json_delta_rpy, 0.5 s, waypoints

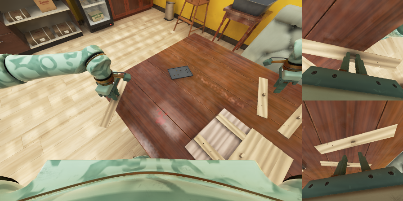R 492 -651 83, -20 -31 -93, 85 -53 -1, 34. L 445 176 77, 0 -1 -100, -98 21 -1, 17. Base. Head 0 60. Camera 174 0 500, 50 0 -87, 0 -100 0

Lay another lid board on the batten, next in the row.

{"right": {"position": {"x": 2.6, "y": -5.7, "z": -0.8}, "rotation": {"roll": -1.8, "pitch": 0.7, "yaw": 1.5}}, "left": {"position": {"x": -0.1, "y": 0.0, "z": 0.0}, "grip": 0.09}, "base": {"forward": 0.2, "left": 0.2, "turn_left": 0.0}}
